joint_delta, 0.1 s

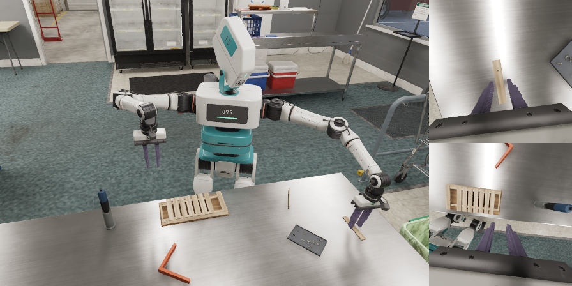R joints 113 59 -94 104 -75 102 27, 431 -299 263, 0 0 -100, 32 -95 0, 32. L joints 88 70 -113 49 -67 72 -5, 440 631 25, 4 -10 -99, 36 -93 11, 38. Torso joints 320. Base. Camera 1392 60 1035, -83 -8 -55, -11 99 3

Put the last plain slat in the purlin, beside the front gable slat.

R500500500501500500500500 L526506481555434488565500 B500500500
